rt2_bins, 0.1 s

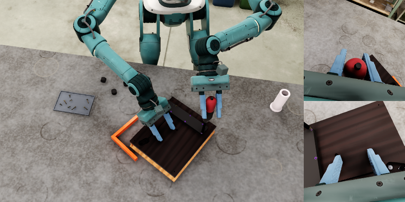R 651 -136 826, 48 39 -78, 63 -78 0, 56. L 693 -6 1005, 81 -1 -58, -2 -100 -1, 34. Base. Camera 1154 -239 1830, -54 6 -84, 10 100 0

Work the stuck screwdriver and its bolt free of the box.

0 128 128 128 128 128 128 125 128 128 128 128 128 128 231 128 128 128
